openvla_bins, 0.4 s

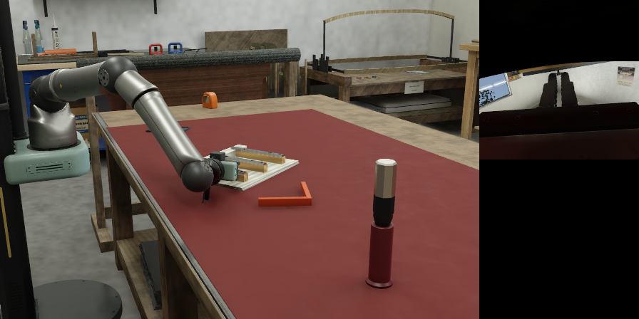R -28 14 1560, 33 -12 94, -94 -9 32, 6. Base. Camera 496, -2 -96 -28

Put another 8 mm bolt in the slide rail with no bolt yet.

128 130 129 128 128 128 0 128 128 128
